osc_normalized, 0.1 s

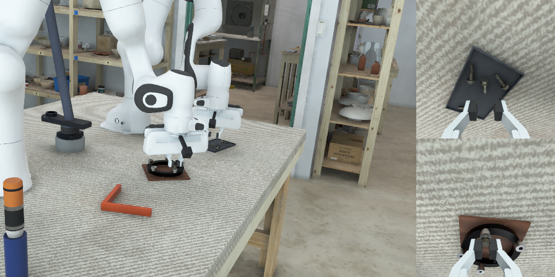R 433 -49 54, 0 0 -100, -72 -70 0, 9. L 420 333 52, 0 0 -100, -97 -23 0, 22. Camera 952 -1217 528, -32 90 -29, 93 36 9

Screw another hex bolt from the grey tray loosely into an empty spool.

[0.000, 0.000, 0.000, 0.000, 0.000, 0.000, 0.84, 0.003, 0.001, -0.016, 0.000, 0.000, 0.007, 0.57]
